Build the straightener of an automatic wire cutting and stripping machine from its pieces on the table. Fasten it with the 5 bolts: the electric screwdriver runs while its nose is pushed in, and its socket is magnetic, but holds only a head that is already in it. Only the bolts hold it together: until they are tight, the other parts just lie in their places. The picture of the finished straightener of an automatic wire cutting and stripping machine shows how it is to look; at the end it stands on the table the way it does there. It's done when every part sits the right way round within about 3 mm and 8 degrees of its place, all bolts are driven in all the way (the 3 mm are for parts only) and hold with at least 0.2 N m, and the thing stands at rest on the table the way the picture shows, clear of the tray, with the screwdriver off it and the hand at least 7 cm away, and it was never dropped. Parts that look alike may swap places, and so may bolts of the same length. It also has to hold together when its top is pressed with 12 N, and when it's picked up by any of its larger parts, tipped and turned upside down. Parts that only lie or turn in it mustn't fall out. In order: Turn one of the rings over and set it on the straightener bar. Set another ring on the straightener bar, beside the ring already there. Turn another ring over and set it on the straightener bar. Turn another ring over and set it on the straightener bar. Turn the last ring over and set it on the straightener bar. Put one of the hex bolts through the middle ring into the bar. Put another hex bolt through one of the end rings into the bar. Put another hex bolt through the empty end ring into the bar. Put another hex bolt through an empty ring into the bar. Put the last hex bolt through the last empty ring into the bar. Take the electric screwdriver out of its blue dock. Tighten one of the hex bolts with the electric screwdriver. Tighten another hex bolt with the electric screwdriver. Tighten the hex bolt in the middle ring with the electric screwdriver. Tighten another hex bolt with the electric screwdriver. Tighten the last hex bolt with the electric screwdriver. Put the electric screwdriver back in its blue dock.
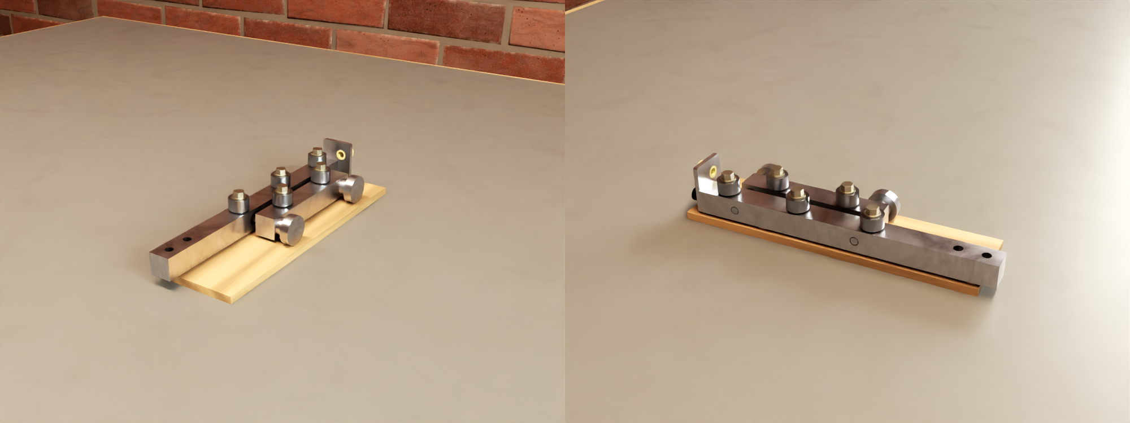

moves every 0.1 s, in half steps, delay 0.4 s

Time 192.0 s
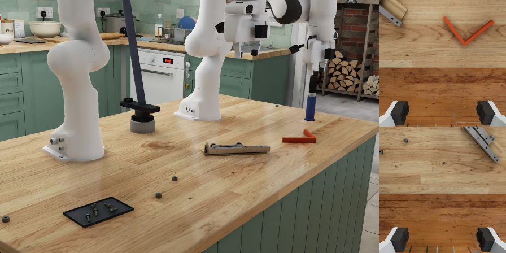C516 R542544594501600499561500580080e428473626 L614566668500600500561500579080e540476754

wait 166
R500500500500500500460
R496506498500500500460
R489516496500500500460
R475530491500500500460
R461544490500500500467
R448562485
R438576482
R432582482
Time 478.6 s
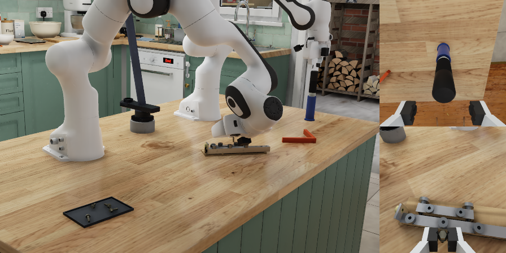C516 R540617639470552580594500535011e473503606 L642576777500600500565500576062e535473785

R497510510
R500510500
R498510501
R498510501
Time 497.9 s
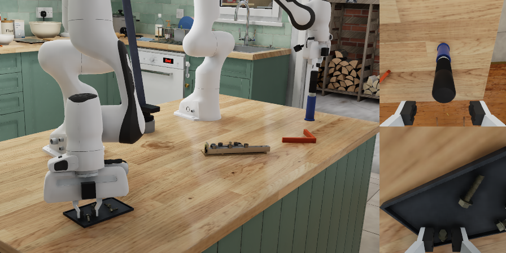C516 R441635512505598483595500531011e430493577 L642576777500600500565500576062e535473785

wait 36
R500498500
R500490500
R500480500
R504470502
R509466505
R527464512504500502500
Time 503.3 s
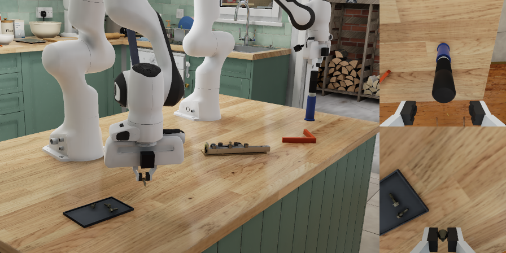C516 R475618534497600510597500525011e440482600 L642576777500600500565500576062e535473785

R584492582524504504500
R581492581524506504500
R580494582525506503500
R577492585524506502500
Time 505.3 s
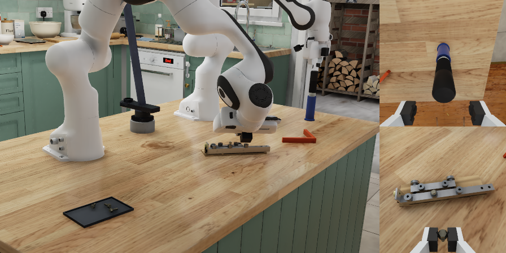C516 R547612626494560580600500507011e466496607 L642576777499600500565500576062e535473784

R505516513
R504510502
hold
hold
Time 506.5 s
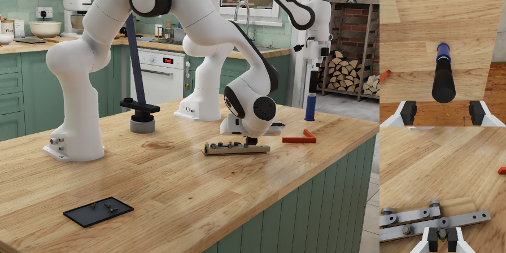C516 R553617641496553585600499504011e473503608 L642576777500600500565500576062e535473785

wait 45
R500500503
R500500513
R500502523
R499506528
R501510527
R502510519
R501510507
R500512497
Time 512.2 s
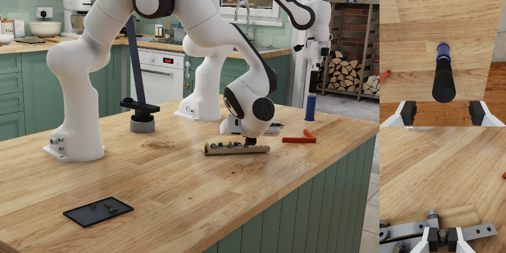C516 R553620648496553585600499505011e475504610 L642576777500600500565500576062e535473784

R498504504
R499504506
R501504504503500500500
R502500499513500500500
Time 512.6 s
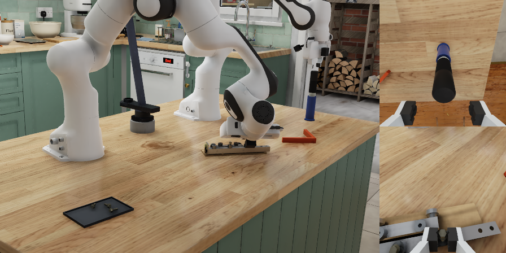C516 R553621648496553585600499505011e476505609 L642576777500600500565500576062e535473785

R499498493521500501500
R499500493517500502500
hold
hold
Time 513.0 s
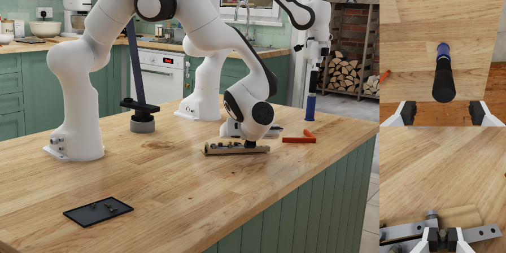C516 R553622648496550587600499505011e476506609 L642576777500600500565500576062e535473784

hold
hold
R497502500507500499500
R496504498520500500500
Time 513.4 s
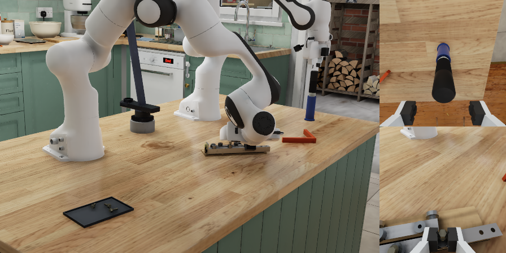C516 R553622647496543590600500505011e477509606 L642576777500600500565500576062e535473785

R496510495518500501500
R498510497
R500508500503500500500
R499508498
hold
R500502500
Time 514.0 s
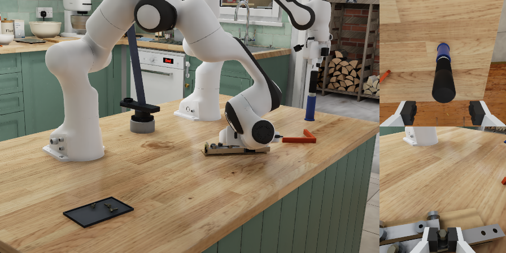C516 R552623647496535594600499505011e478513603 L642576777500600500565500576062e535473785

hold
hold
hold
hold
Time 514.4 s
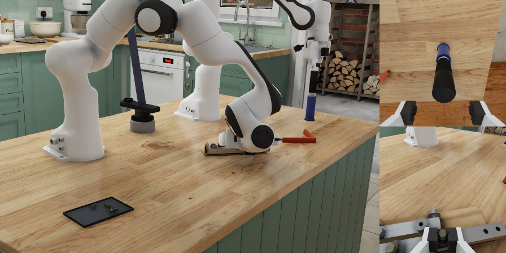C516 R552624647496534594600499505011e479514602 L642576777500600500565500576062e535473785

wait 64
R500500500500500500515
R500500500500500500506
hold
hold
R500498500
R500490500
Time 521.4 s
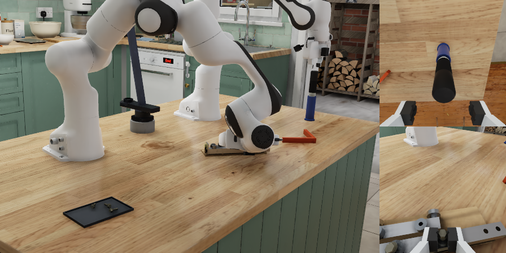C516 R552625647496534594600499505011e479514602 L642576777500600500565500576062e535473785

R500480500
R499474496
R494472489
R480472475497498500500
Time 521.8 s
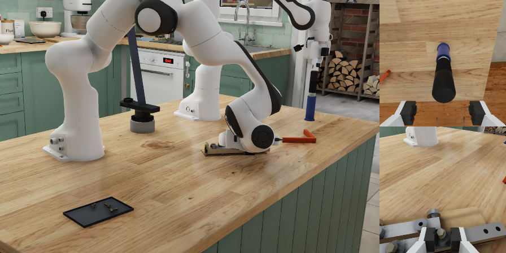C516 R552624647496534594600500505017e479514602 L642576777500600500565500576062e535473785

R466472460497494500503
R454476442494490499500
R440484430492486499500
R434490419490484500500
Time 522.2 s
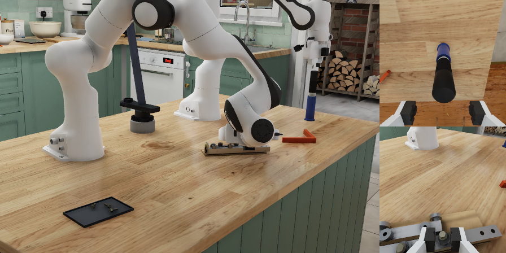C516 R551619645496534594600499505017e477511602 L642576777499600500565500576062e535473785

R430494417490484500500
R429496416490484500500
R429496416490482497500
R429500416490482497500
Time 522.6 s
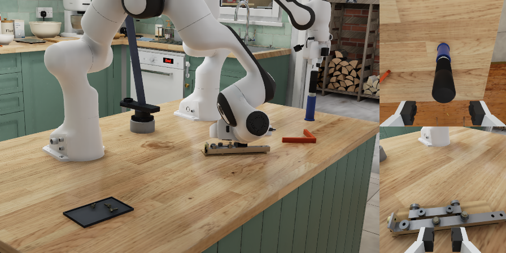C516 R539614631488540591599499513020e469502600 L642576777500600500565500576062e535473785

R432500416489482499500
R430502417489482499500
R429502416490482497500
R429502416490484497500
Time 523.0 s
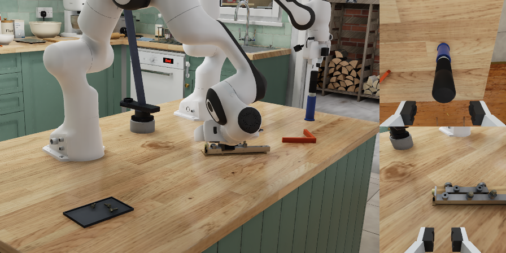C516 R526614615480545587597499523020e465499598 L642576777500600500565500576062e535473785

R431502415490484497500
R430504417490482497500
R428506417490482497500
R428506417490484497500
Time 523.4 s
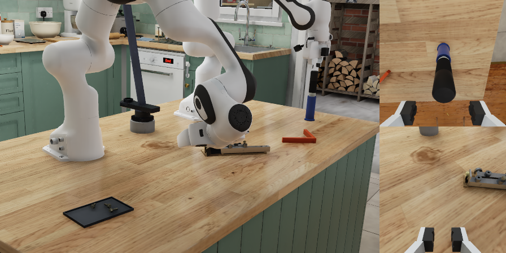C516 R511614598471552580594499534020e460496596 L642576777500600500565500576062e535473785

R429504416489484496500
R430504417489482496500
R430506417489482496500
R432508416491484495500
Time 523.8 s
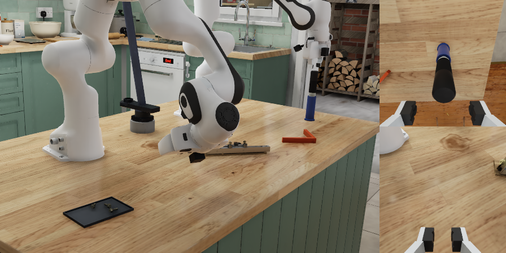C516 R497615581464558573589499545020e456494593 L642576777500600500565500576062e535473785

R432508416491484495500
R432512416491482495500
R432514416491482495500
R431518415491484495500
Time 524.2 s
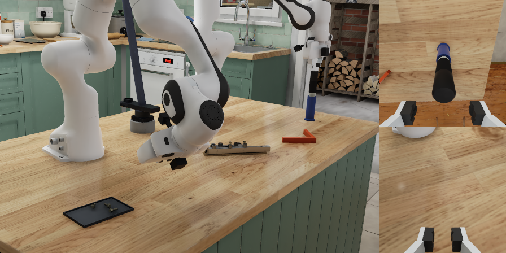C516 R480616561458565563583499556020e451493590 L642576777500600500565500576062e535473785

R431520415491484495500
R437524422491486495500
R445526433492486493500
R459528448495490497500
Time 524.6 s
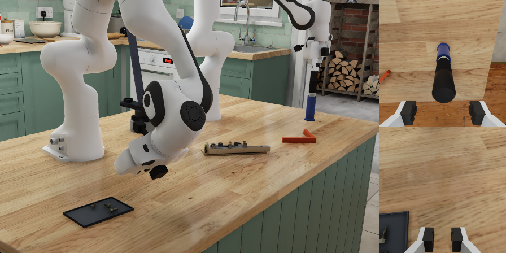C516 R466618544454570554576499565020e448494586 L642576777500600500565500576062e535473785

R472528464
R484524480497498500500
R493518491
hold
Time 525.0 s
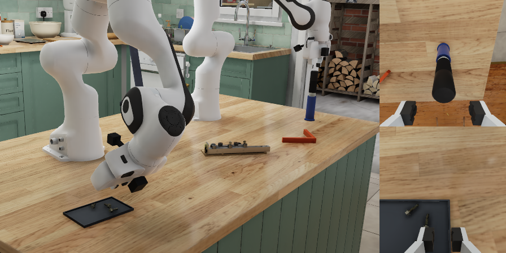C516 R455622531452574547570499571020e447496582 L642576777500600500565500576062e535473785

R500504500
hold
hold
hold
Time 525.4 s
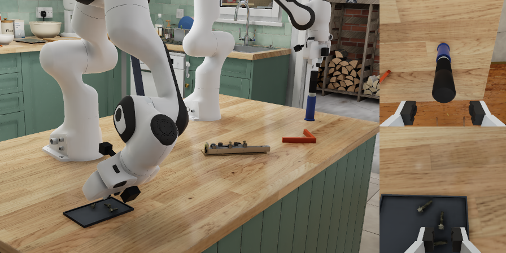C516 R452627527452575546569500572020e447499579 L642576777499600500565500576062e535473785

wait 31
R497502500500502500500
R496504501500504500500
R494508502500510500500
R495514504500514500500
R494514502500514500500
R498512501500510500500
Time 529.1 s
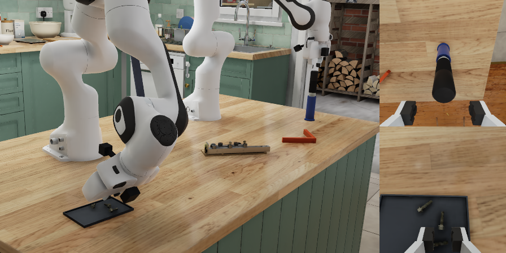C516 R452627527452575546570500572020e447500579 L642576777500600500565500576062e535473784

R500512500
R500516500
R500516500
R500512500
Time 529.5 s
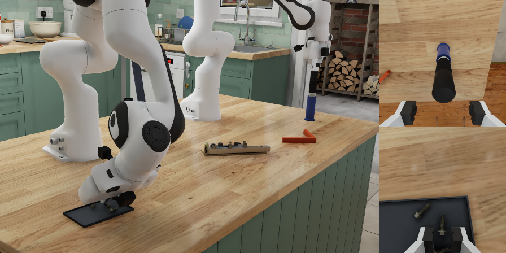C516 R451630527457575550576501565020e447501577 L642576777500600500565500576062e535473785

R500506500
R502504499
hold
hold
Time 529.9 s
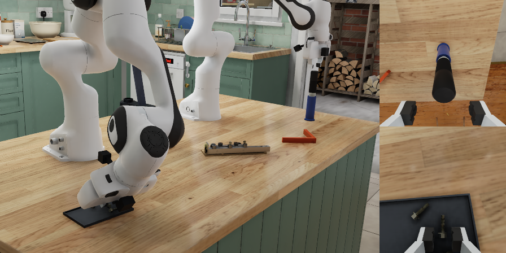C516 R451633528457575551577500564020e447503575 L642576777499600500565500576062e535473784

R500500500500500500480
hold
hold
hold
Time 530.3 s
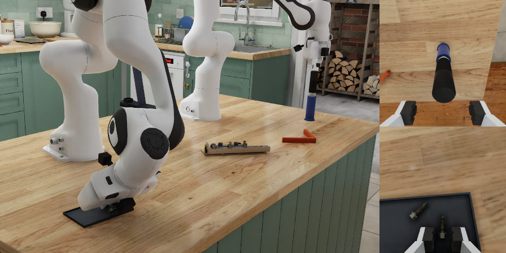C516 R451634527457575551576500564020e448504575 L642576777500600500565500576062e535473784

hold
hold
hold
hold
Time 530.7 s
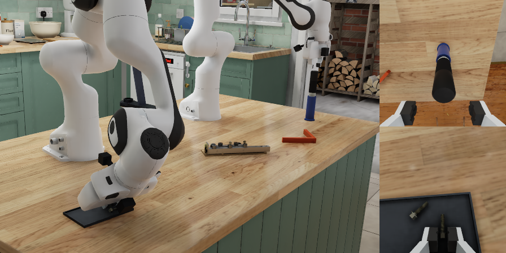C516 R451634527457575551576500564011e448504575 L642576777500600500565500576062e535473785

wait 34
R500496500
R498488501
R500478503
R504468505499498498500
R507462509499492498500
R512464516498486497500
R517472522496480495500
R521476530494472492500
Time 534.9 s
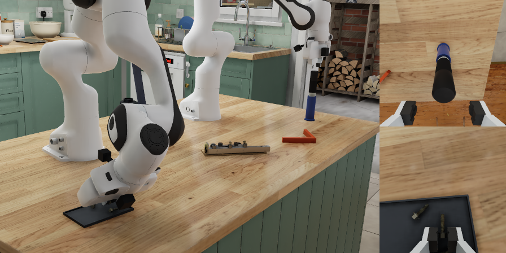C516 R451630528457575550576500565011e446501577 L642576777500600500565500576062e535473785

R526480536493466491500
R527482537491464489500
R526486540491464489500
R526486540493464488500
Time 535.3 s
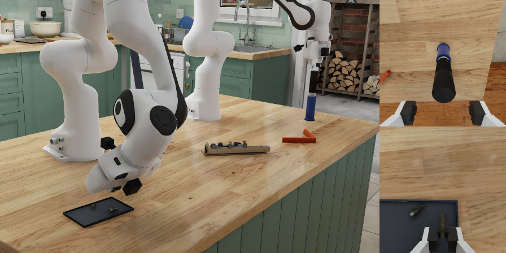C516 R455623532453578541566500575011e445494584 L642576777499600500565500576062e535473785

R529488543493464488500
R528490542495466487500
R528490542496466485500
R528490542497464487500
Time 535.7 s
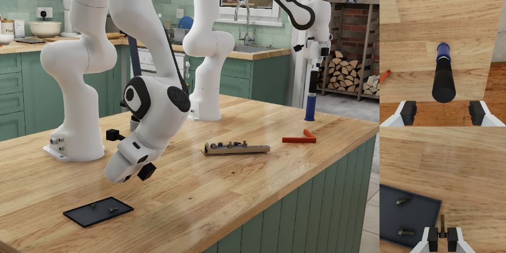C516 R460620540451583526547500589011e443488592 L642576777499600500565500576062e535473784

R529490543497464487500
R529490543499464486500
R530490542500464484500
R530492542502466486500
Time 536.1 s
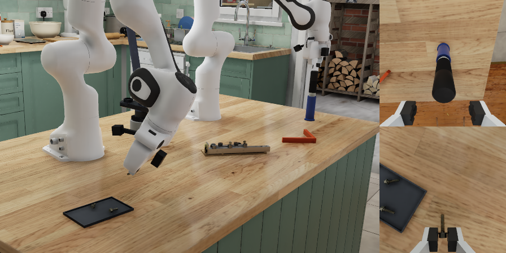C516 R466618549455589510522500598011e439482600 L642576777499600500565500576062e535473784

R529496541502466486500
R529498543503464488500
R529496543503464488500
R529496543505464486500
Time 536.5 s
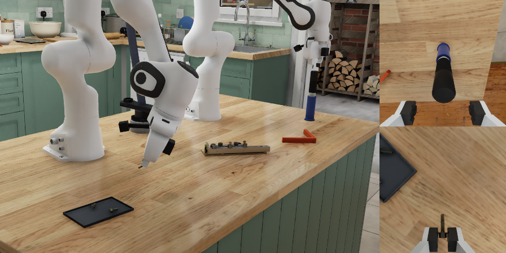C516 R472616558463593498495500600011e435478608 L642576777499600500565500576062e535473785

R530496542506466485500
R530496542507466487500
R530494542506464488500
R530494542506464488500
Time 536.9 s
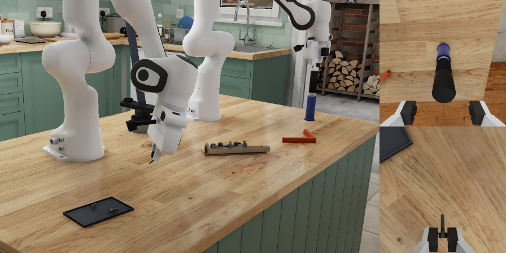C516 R479615567473596491469501595011e432476613 L642576777499600500565500576062e535473784

R530496545509464488500
R530498545510464490500
R532498544510464490500
R530498542510466490500
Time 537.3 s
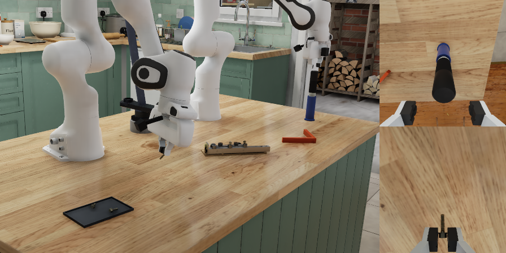C516 R485614576485598489445501583011e430474617 L642576777499600500565500576062e535473784

R529498543511466491500
R529498546512464493500
R531498547512464493500
R530498545512464493500
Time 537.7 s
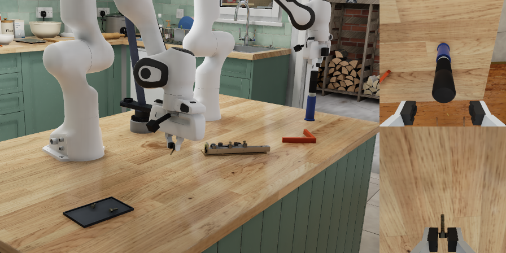C516 R492613586496600494423501563011e430474621 L642576777499600500565500576062e535473784

R529498543513464495500
R527498545513464495500
R529498546512466496500
R529498546513466497500
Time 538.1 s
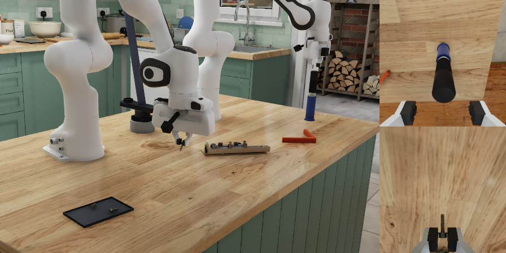C516 R498613595501600501410500544011e431474622 L642576777500600500565500576062e535473785

R529498543514464499500
R527498545514464499500
R529500546514464499500
R527502545514464502500
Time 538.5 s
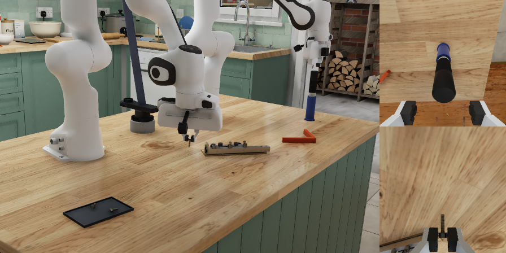C516 R504613606502599512401501516011e434474624 L642576777500600500565500576062e535473785

R524502544514464502500
R526502546514466502500
R527502547514466502500
R526502546514464505500
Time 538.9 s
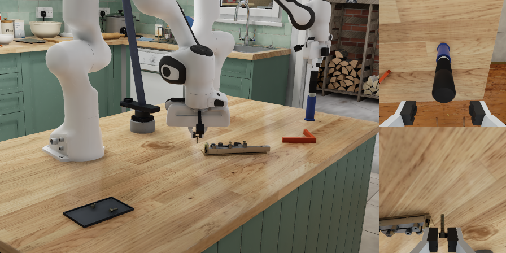C516 R510613614499598521400500492011e437475624 L642576777500600500565500576062e535473785

R527502545512464506500
R529504543513464507500
R528506542512466506500
R525508542512470506500
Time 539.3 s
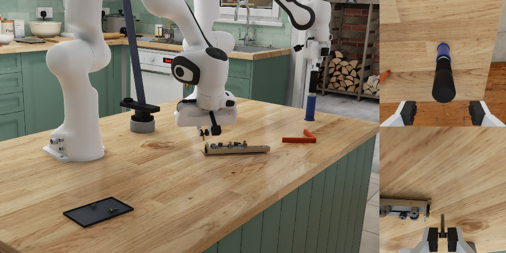C516 R515613624490595529406500466011e442477623 L642576777500600500565500576062e535473785

R522510538509474505500
R520516532507480505500
R517518528504488502500
R509518518501494502500
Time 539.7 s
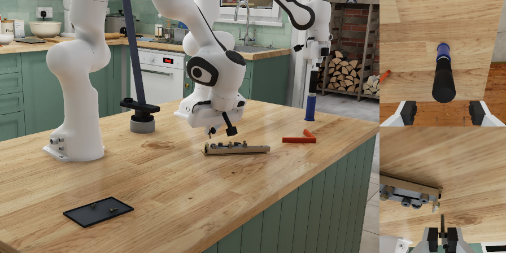C516 R521614633477592532418500443011e450481621 L642576777500600500565500576062e535473785

R505512509
hold
R501502502502500499500
R500500500
